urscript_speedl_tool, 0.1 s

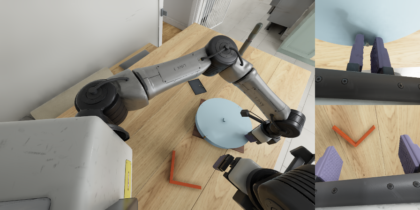R 199 348 -12, 12 98 12, 70 0 -71, 94. L 433 555 149, -1 100 0, 86 1 50, 16. Base. Camera 622, 0 87 50, 100 0 0

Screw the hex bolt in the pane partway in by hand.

speedl(in_tool([0.000, 0.000, 0.000, 0.00, 0.00, 0.00]), a=5) # right
rq_move(0) # right
speedl(in_tool([0.007, -0.006, -0.007, 0.01, 0.00, -1.81]), a=5) # left
rq_move(213) # left
set_base([0.000, 0.000, 0.00])
